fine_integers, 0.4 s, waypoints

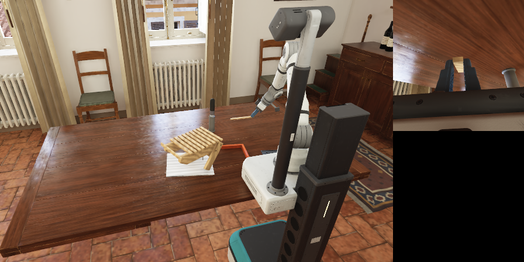R 612 -68 90, 36 39 -85, -74 67 0, 15. Base. Camera -794 689 874, 84 -22 -50, -25 -97 0
61197,-6775,9021,-10608,23841,3011,1506,0,0,0

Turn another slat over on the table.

63608,-7112,13072,-17015,23608,2295,1119,-1,1,1
